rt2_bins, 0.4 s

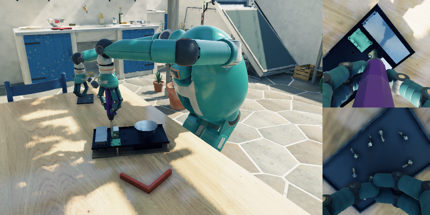R 529 -499 17, 0 0 -100, 81 58 0, 0, tips 0 -5 129, 12 5 130, -12 4 130. L 570 109 178, -1 1 -100, 43 -90 -1, 22, tips 0 19 145, 12 -20 146, -12 -19 146. Base. Camera 892 1031 590, -48 -78 -39, -86 52 1

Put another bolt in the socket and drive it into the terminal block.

0 132 164 160 161 133 97 255 128 128 128 128 128 128 128 128 128 128 128 127 128 128 128 241 128 128 128 128 128 128 128 128 128 128 128 128
